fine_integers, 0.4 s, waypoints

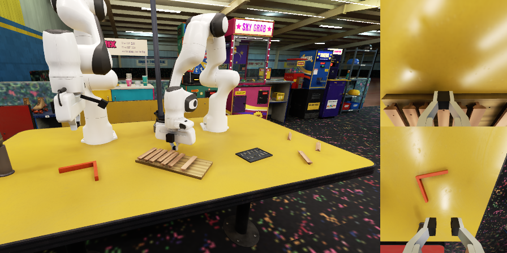R 471 -356 214, 0 0 -100, 100 0 0, 22. L 342 10 30, 0 0 -100, 68 74 0, 0. Camera 1155 -174 401, -91 29 -30, 30 95 1
47117,-35640,21375,-22212,-22206,29,2202,34212,955,2993,11403,29265,64,0

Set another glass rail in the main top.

47119,-35645,21378,-22218,-22205,31,2202,35589,-316,2966,11398,29271,65,33
